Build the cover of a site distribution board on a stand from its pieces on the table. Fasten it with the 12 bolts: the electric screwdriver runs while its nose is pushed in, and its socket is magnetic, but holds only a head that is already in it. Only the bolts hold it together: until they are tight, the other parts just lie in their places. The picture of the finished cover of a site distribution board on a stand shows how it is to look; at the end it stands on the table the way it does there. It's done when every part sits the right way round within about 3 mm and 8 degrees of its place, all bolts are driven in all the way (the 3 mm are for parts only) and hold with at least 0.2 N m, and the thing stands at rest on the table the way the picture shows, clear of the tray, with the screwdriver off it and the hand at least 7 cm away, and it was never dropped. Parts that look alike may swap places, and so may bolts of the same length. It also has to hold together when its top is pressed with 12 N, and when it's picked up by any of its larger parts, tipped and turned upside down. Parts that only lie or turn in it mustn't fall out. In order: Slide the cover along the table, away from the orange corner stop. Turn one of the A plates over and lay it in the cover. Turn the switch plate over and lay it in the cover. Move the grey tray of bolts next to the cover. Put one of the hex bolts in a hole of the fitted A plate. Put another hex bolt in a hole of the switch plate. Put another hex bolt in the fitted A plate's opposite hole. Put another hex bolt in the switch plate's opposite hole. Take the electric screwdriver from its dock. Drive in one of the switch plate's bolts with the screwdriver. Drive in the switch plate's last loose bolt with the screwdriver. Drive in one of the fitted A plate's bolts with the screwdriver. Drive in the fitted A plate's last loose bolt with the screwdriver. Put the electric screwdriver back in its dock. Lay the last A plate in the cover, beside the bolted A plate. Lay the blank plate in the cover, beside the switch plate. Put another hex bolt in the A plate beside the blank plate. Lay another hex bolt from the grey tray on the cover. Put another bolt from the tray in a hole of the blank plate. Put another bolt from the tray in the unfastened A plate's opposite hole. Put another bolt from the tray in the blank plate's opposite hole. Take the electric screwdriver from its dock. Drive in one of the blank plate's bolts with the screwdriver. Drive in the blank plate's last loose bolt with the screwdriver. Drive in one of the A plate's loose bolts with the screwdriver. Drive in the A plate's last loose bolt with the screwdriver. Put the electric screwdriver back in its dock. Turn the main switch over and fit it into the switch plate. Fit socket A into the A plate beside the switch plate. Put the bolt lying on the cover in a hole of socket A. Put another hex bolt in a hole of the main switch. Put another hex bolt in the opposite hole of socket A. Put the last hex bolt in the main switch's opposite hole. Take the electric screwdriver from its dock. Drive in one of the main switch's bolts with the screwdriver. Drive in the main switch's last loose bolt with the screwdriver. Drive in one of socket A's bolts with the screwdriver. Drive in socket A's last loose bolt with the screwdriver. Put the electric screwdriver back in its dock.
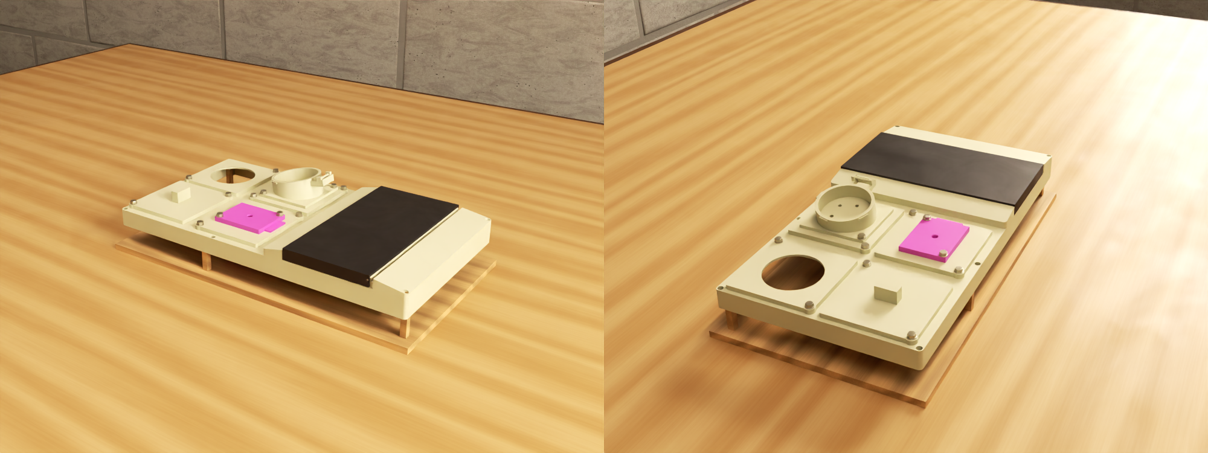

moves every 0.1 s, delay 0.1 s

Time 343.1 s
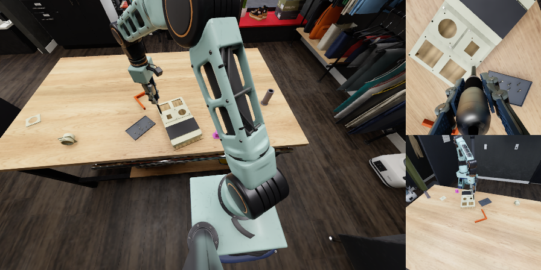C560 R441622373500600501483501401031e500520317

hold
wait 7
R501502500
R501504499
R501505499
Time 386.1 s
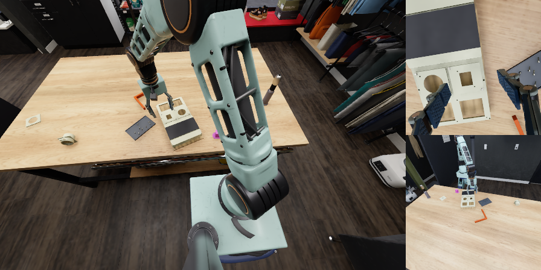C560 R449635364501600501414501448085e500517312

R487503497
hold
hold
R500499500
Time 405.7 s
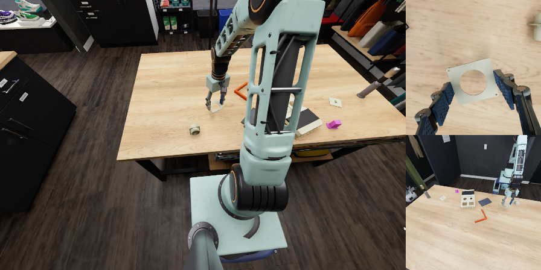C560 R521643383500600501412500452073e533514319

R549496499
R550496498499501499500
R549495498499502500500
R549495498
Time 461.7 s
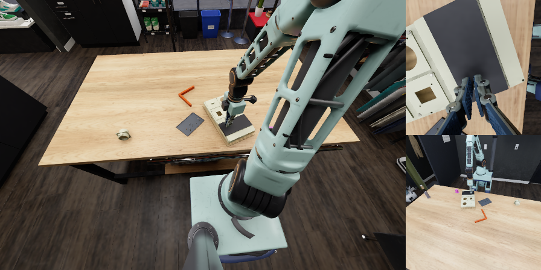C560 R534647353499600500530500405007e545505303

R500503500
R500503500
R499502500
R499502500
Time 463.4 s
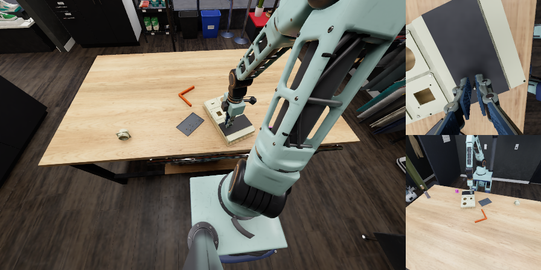C560 R534648353499600500530500405012e545506304

R499497500500501499500
R499495500501501495500
R498495500503502487500
R497495499505503480506
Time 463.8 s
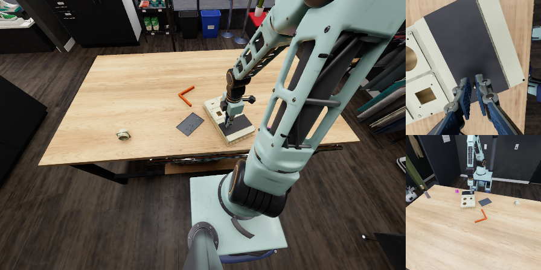C560 R534647353502600500529500404012e542505303

R496497500507504476500e457501504
R497500500507504473500
R497501500507505470507
R495500501508505466500
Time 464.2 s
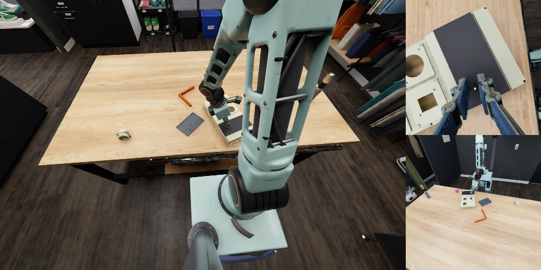C560 R533647353540591509523499403020e525506305

R495499501508505463504
R494499500508505461500
R493499499507505462500
R494500498506505464500
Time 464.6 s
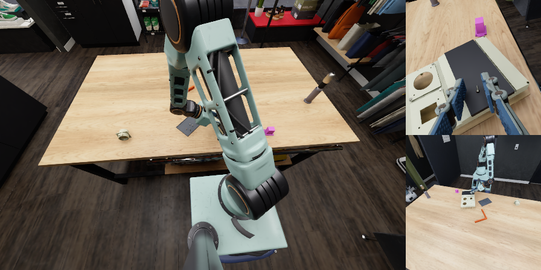C560 R531646353582556513515500401031e498522317

R495500498504504471500
R497500497502503480500
R500500498501502489504
hold
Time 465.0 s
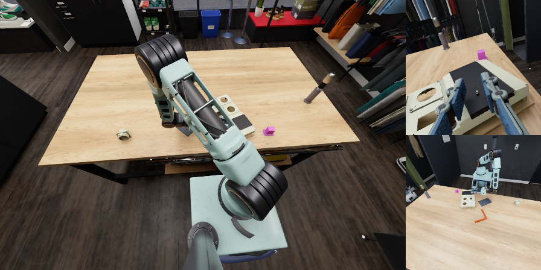C560 R529646352597523510510501400031e478546324

hold
hold
R500500500500500500497
hold
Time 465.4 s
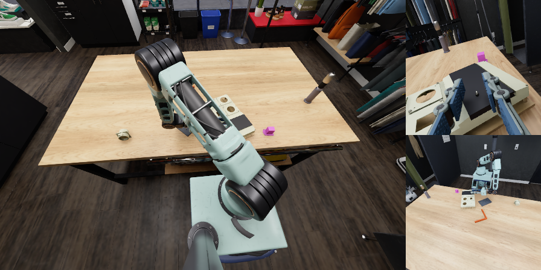C560 R529646352598520509509501400035e477548324

hold
hold
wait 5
R500501500500499500490
R499502499500498500500
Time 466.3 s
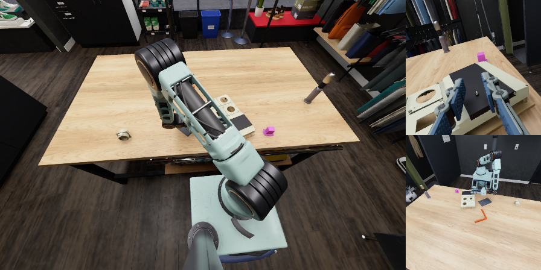C560 R529646352598520509509501400032e477548324

R498504499500497500480
R499504499500496500500
R499504499500496500500
R499503499
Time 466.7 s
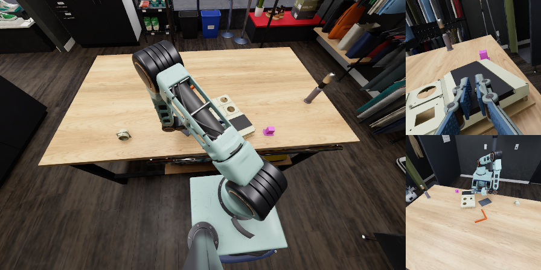C560 R529647352597520514514501401012e476549323

R500503500500499500500
R500503500
R500503500
R500504500
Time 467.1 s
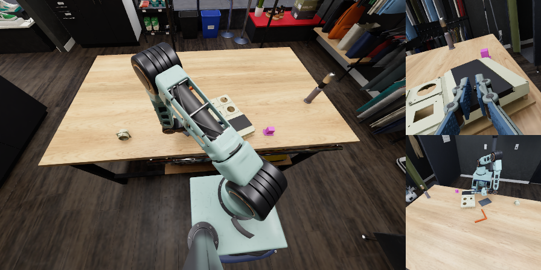C560 R529649352597520516516501401012e475550323

R500504500
R500504500
R500500500
hold
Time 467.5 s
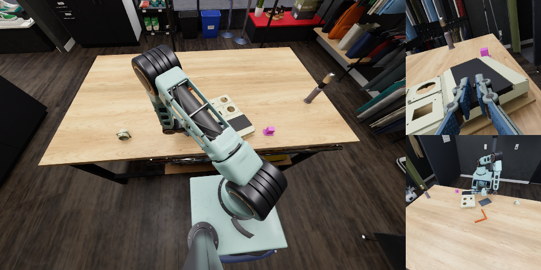C560 R529650352597519516516501401012e474551324

hold
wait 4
R500500500500500500494
R500500500500500500494
R500500500500500500494
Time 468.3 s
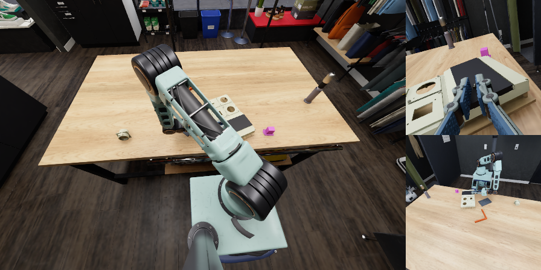C560 R529650352597520516516501401008e474551323

hold
hold
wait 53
R500497500
R501493502500500501500
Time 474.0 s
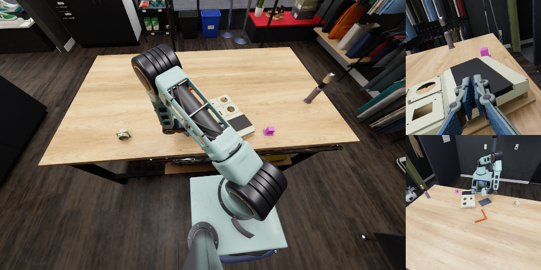C560 R529649352597520516516501401005e474551323

R503488507499499505500
R506486514498497511500
R510489524496495519500
R514494532494493526500
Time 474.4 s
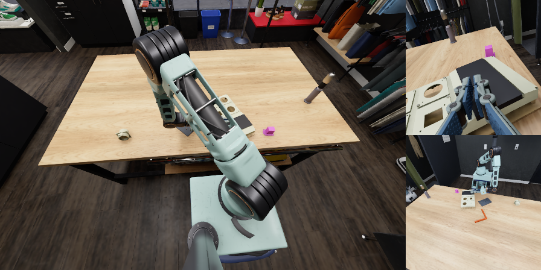C560 R531645356593532518519501402005e480542322

R516496537492492530500
R516496540491492531500
R514496540491492531500
R513495539490491530500
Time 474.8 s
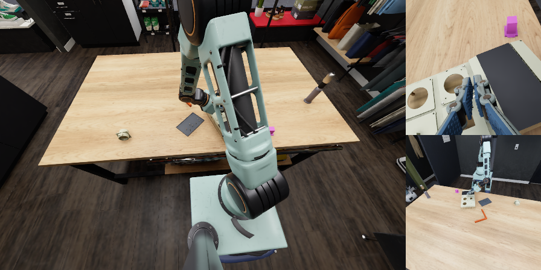C560 R537643373568571520530499404005e505520319

R513495537489491529500
R513497537489492528500
R514497537488492528500
R513497536487490527500
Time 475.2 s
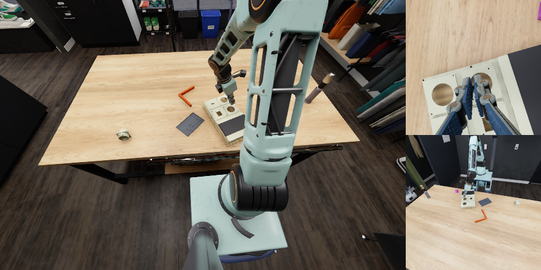C560 R542641387535593514540499408005e531513317

R510499530489485522500
R505503519492480515500
R500505511495474509500
R498508505498470504500
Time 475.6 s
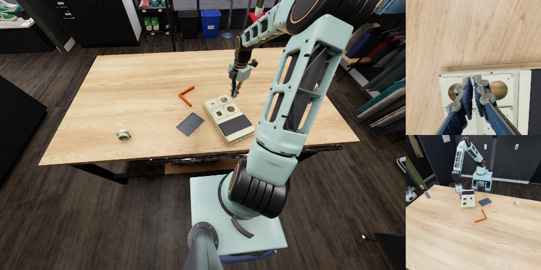C560 R546641400501600500563500423005e554523325

R497508502499468501500
R498508502500468500500
R499507502501470500500
R498507501501472500500
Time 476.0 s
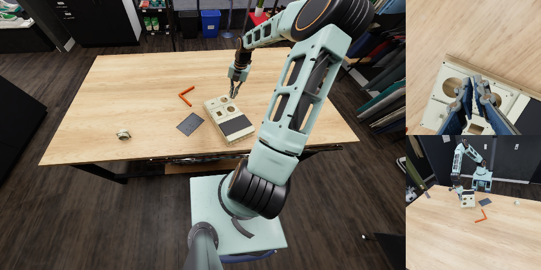C560 R546644401499600499589500455006e560528327

R498505501500479500500
R499504501500488500500
R499502500500494500500
hold
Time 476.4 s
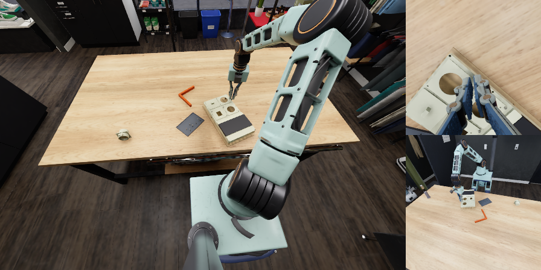C560 R545646402500600499599500487006e563530328

hold
R500500500500500500500
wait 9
R501502500
R501504500
R501505500
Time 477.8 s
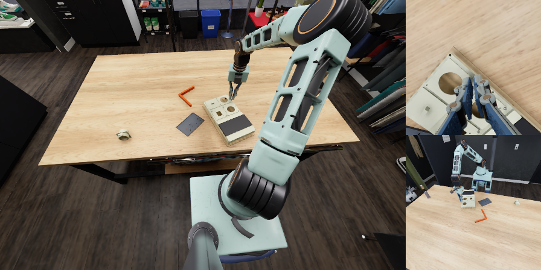C560 R545647402500600499599500487006e563531328

R500504500
R500503500
R500502500
R500502500
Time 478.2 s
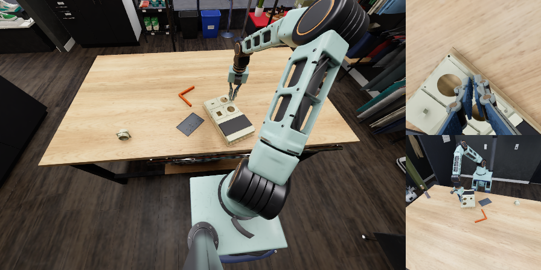C560 R545648402500600499599500487006e563532329

R500503500
R500500500
hold
hold
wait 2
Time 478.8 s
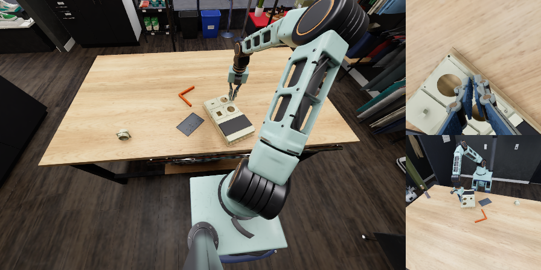C560 R545648402500600499599500487006e563532329

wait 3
R500501500
R499501500
R499502500
hold
R500500499
R500500499
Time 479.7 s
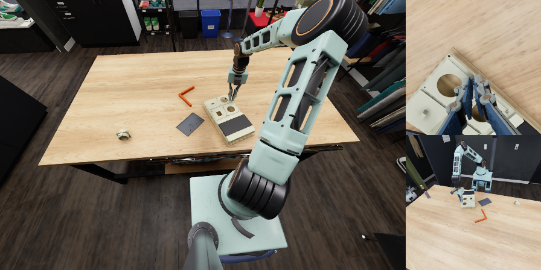C560 R545649401500600499599500487006e563532329

R501501499
hold
R501501500
R501501501
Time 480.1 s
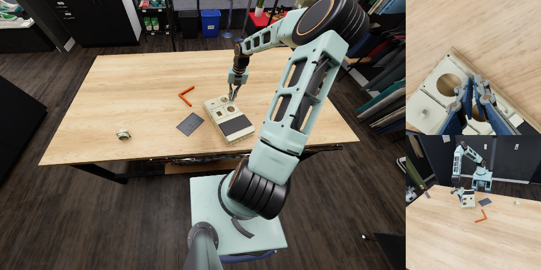C560 R545649401500600499599500487005e563532329

R501502502
hold
R499501501
R499501500
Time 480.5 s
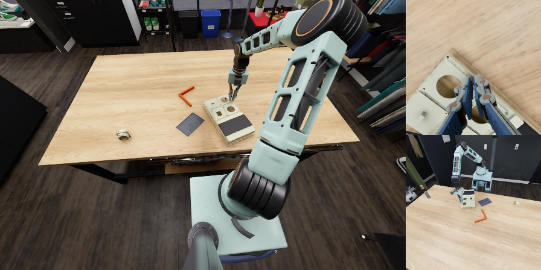C560 R546650402500600499599500487005e563532330

R499502499
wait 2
R500502499
hold
R500501499
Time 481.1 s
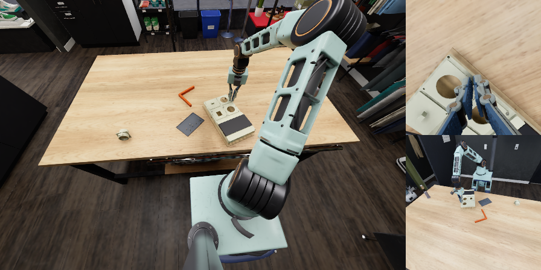C560 R545650402500600499599500487005e563532330

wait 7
R500502500
hold
R500503501
hold
hold
R500503500
R500503499
hold
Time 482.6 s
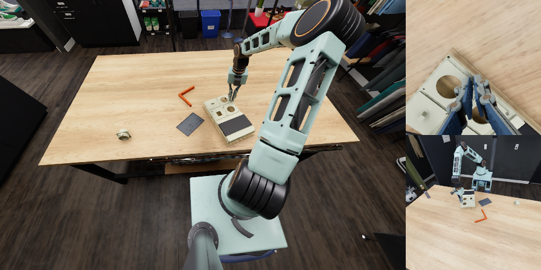C560 R545650402500600499599500487005e563533330

R501503499
R501503500
hold
R501503501
hold
R500504501
R500503501
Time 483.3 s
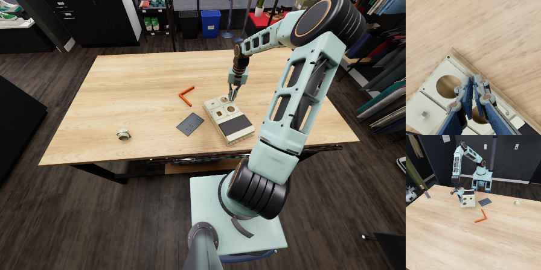C560 R545650402500600499599500487005e563533330

hold
R501503500500507500500
R502503500500518500500
R502503500500525500500
R502503499500528500500
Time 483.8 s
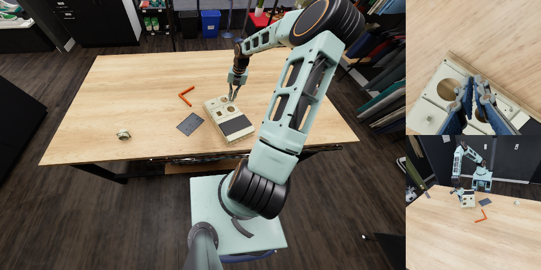C560 R546650402499600499596500471005e562532330

R502503499500528499500
R502503499500527499500
R502503499500527500500
R502503498500528500500
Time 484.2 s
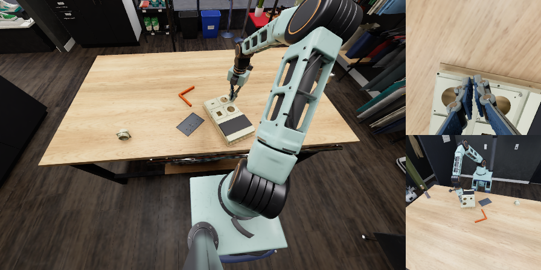C560 R546650401499600499576500435005e559530330

R502503498500528499500
R501504498500527499500
R501504498500528500500
R501503498499528500500
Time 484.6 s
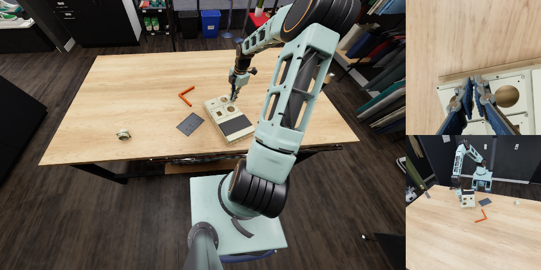C560 R547650401499600500548500412005e555529330

R501503498499527500500
R500503498500527499500
R500503498500528499500
R500503498499528500500
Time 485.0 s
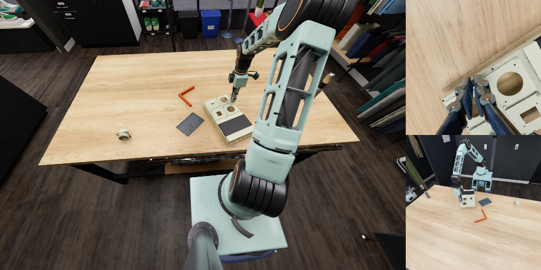C560 R547650400499600500503501400005e552527330

R500504498499527500500
R499504498500527499500
R499503498500528499500
R499504498499528500500
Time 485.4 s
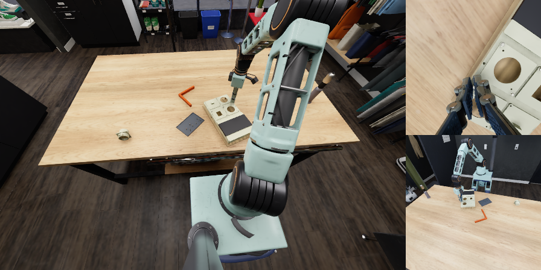C560 R546650399499600501468500405005e548526330

R499504498499527500500
R499503498500528500500
R498503498500528500500
R498503498499527500500
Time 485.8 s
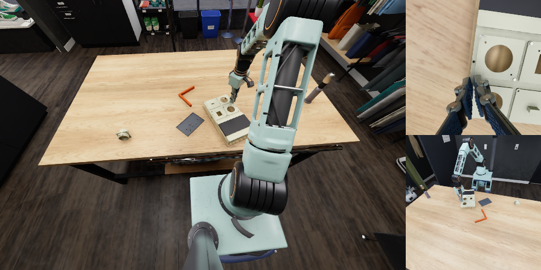C560 R546650399499600501429500430005e544525330

R498504499499528500500
R498504499499528500500
R498504499500527500500
R498504499500527500500
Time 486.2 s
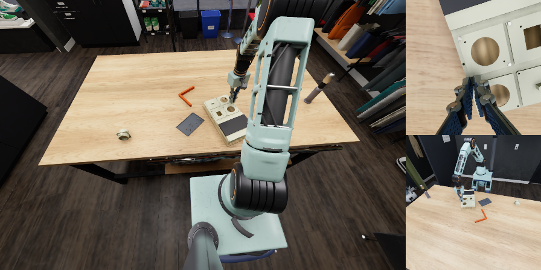C560 R545650398499600501407500465005e540525330

R498504499499527500500
R497504500499528500500
R497504500499528500500
R498504500499527500500
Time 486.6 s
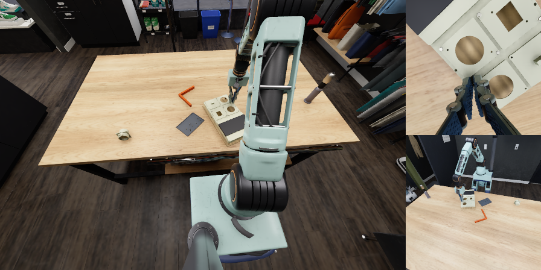C560 R545650398500600501400500500005e536524330

R498504500499527500500
R498504500500527500500
R498504501500527500500
R498504501499528500500
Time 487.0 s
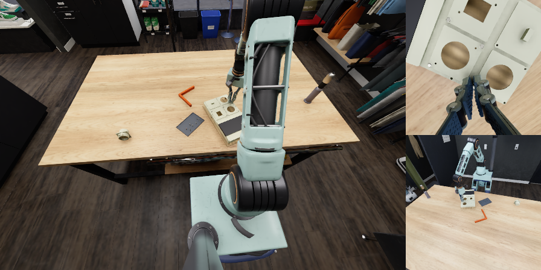C560 R544650399500600501410500544005e531525330

R498505501499528500500
R498505501500527500500
R498504501500527500500
R499504502499527500500
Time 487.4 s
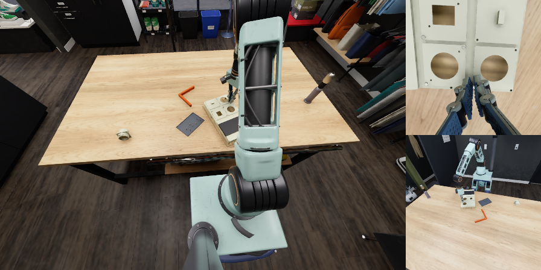C560 R543650399501600501435500576005e527526331

R499504502499528500500
R499504502500528500500
R499504502500528500500
R499504502500528500500
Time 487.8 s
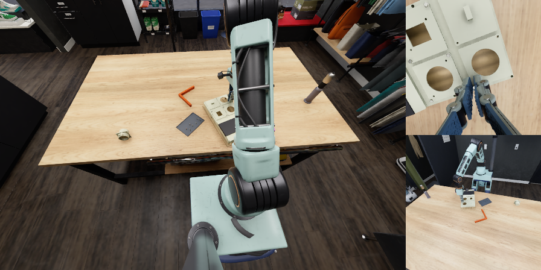C560 R543650400501600500472500596005e523527332

R500504502500527500500
R500504502500527500500
R500504502500527500500
R500504502500528500500
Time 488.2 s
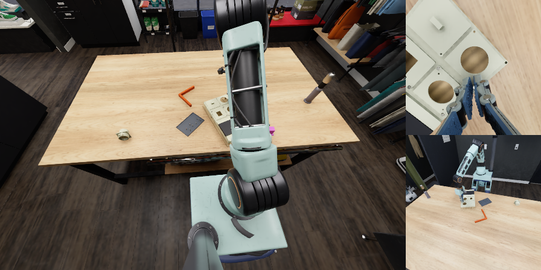C560 R543650401501600499512500599005e519529333

R501505502500528500500
R501504502500527500500
R501504502500528500500
R501505502500528500500
